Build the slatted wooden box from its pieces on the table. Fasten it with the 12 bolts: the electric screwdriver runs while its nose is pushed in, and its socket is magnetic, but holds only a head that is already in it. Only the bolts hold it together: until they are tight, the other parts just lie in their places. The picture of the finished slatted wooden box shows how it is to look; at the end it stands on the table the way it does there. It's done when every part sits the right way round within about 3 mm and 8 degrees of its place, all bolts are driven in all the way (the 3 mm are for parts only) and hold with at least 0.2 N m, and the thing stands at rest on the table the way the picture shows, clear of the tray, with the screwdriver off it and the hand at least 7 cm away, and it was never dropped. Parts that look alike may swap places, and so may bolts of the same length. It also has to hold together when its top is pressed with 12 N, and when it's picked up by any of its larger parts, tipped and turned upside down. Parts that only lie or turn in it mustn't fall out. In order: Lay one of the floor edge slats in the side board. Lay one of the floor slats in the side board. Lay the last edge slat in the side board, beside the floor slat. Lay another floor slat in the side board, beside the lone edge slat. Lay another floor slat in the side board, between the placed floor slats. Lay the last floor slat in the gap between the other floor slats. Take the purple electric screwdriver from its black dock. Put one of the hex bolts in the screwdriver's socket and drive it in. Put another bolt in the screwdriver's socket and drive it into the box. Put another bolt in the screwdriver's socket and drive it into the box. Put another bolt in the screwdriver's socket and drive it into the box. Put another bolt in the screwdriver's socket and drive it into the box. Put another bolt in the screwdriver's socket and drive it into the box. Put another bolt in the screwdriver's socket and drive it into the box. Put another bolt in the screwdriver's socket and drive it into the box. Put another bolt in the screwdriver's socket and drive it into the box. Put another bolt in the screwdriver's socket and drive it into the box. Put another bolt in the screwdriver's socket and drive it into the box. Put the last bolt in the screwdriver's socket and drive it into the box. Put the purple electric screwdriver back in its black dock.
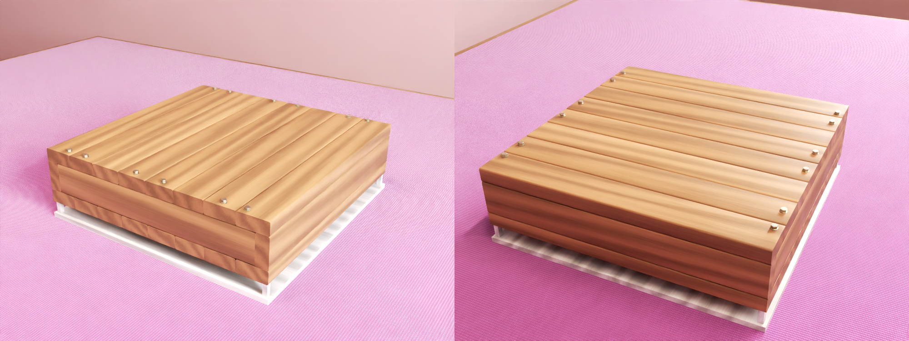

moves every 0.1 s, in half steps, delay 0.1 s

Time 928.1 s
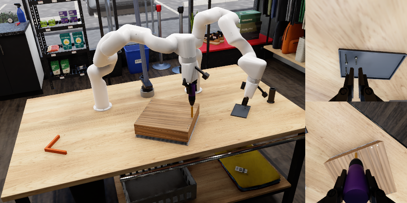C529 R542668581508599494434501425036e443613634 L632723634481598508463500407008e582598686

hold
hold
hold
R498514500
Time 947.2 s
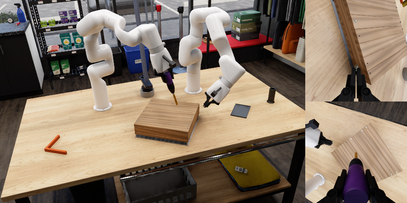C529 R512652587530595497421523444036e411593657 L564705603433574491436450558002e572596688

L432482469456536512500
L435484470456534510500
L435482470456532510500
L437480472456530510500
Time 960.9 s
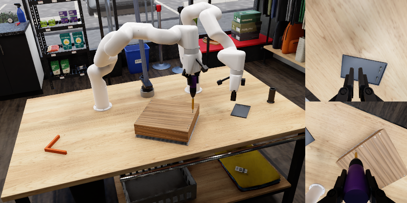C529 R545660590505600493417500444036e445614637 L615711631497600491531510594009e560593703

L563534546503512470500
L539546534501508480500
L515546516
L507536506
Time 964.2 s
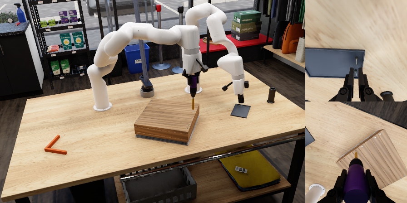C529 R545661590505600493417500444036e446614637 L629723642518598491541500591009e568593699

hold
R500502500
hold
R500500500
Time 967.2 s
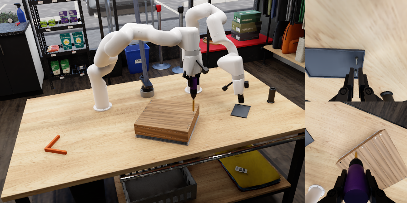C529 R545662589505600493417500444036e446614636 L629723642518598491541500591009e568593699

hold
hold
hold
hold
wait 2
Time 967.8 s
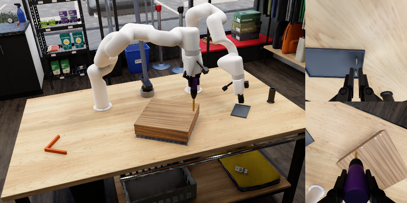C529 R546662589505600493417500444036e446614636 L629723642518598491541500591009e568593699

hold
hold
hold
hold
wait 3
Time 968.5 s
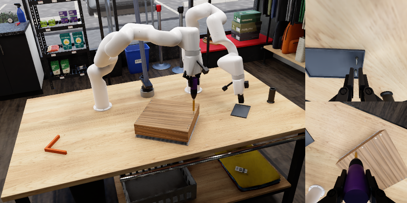C529 R546662589505600493417500444036e446614636 L629723642518598491541500591009e568593699

hold
hold
hold
hold
hold
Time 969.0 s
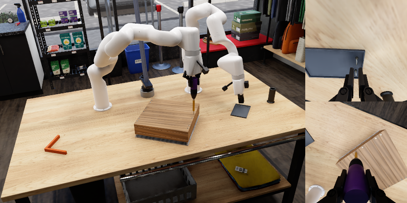C529 R546662589505600493417500444036e446614636 L629723642518598491541500591009e568593699

hold
hold
R498498500
hold
hold
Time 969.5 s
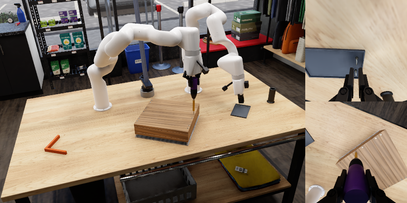C529 R546662589505600493417500444036e446614636 L629723642518598491541500591009e568593699

hold
hold
hold
hold
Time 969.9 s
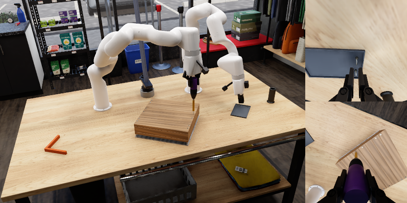C529 R545662589505600493417500444036e446614636 L629723642518598491541500591009e568593699

hold
hold
hold
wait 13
R500504500
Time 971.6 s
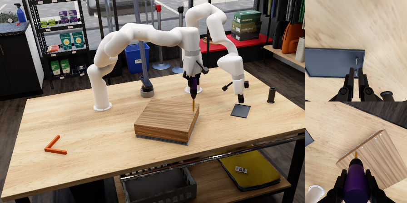C529 R545662589505600493417500444036e446614636 L629723642518598491541500591009e568593699

R500510500
R498512500
R498510500
R500510500
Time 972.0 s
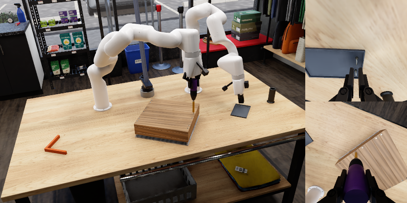C529 R545665589505600493417500444036e446614636 L629723642518598491541500591009e568593699

R500512500
R500512500
R498510500
R498510501
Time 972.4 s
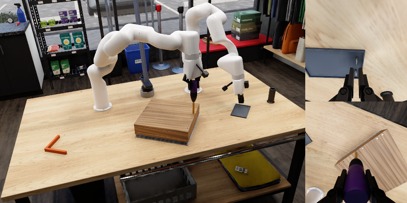C529 R545667589505600493417501444036e445614636 L629723642518598491541500591009e568593699

R498514501
R498516501
R498514501
R496516501
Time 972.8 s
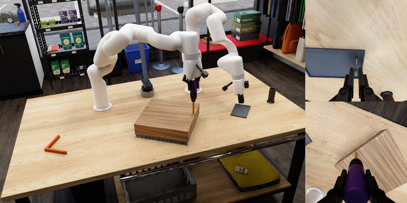C529 R545668589506600493417501444036e444613636 L629723642518598491541500591009e568593699

hold
hold
R498514501
hold
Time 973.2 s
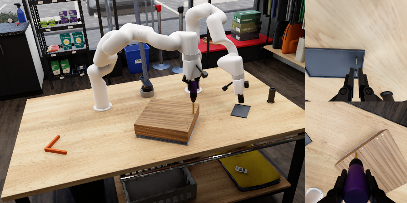C529 R545668589506600493417501444036e444612637 L629723642518598491541500591009e568593699

hold
hold
R498516501
hold
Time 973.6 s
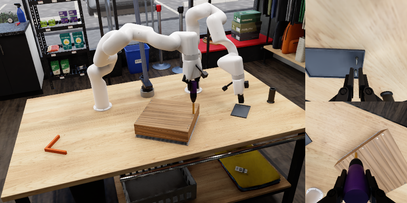C529 R545668589506600493417501444036e444612637 L629723642518598491541500591009e568593699

R498516501
R498516501
hold
R498518501
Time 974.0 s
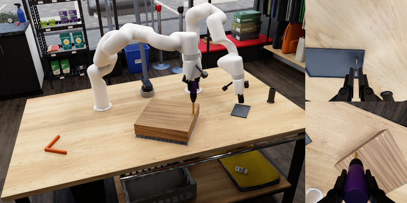C529 R545668589506600493417501444036e444612637 L629723642518598491541500591009e568593699

hold
hold
hold
R498518501
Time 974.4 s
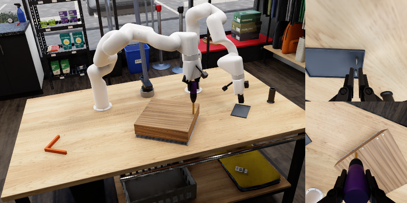C529 R545669589506600493417501444036e444612637 L629723642518598491541500591009e568593699

hold
hold
hold
R498518501
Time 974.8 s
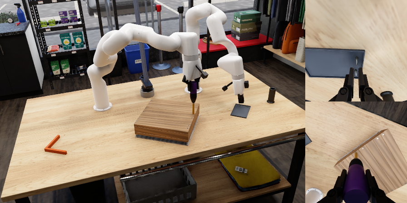C529 R545669589506600493417501444036e444612637 L629723642518598491541500591009e568593699

hold
hold
hold
R498518501
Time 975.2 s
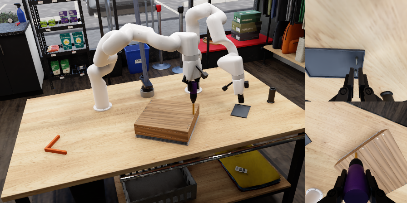C529 R545669589506600493417501444036e444612637 L629723642518598491541500591009e568593699

hold
hold
hold
R498518501
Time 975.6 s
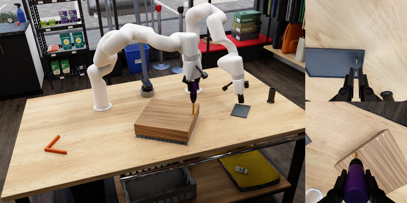C529 R545669589506600493417501444036e444612637 L629723642518598491541500591009e568593699

hold
hold
R498518501
hold
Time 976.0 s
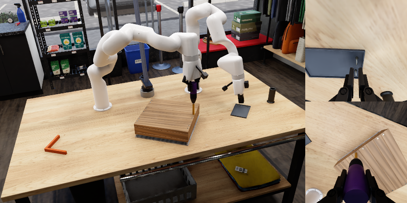C529 R545669589506600493417501444036e444612637 L629723642518598491541500591009e568593699

hold
hold
R498518501
hold
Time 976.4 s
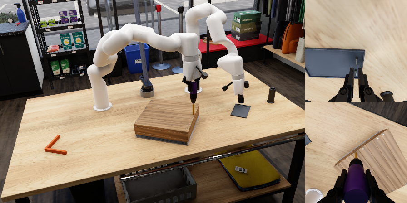C529 R545669589506600493417501444036e444612637 L629723642518598491541500591009e568593699

hold
hold
R498518501
hold
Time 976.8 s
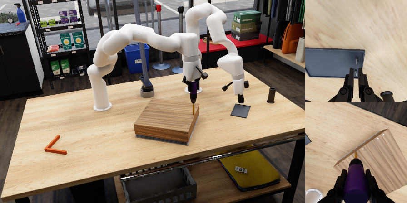C529 R545670589506600492417501444036e444612637 L629723642518598491541500591009e568593699

hold
hold
hold
L500502500502500499500
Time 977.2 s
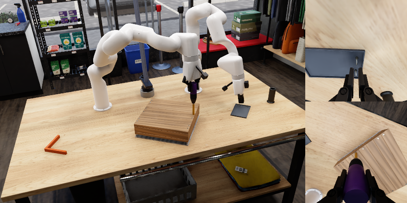C529 R545670589506600492417501444036e444612637 L629723642518598491541500591009e568593699

R498518501 L500504500507500496500
L498510500512500495500
L498512500514502495500
L498514500512500495500
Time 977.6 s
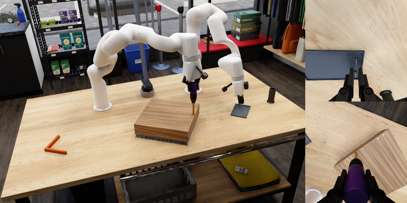C529 R545670589506600492417501444036e444612637 L629725642521598497541494591009e569593698

L500510498509500496500
L498512500
L500512498
L500512500
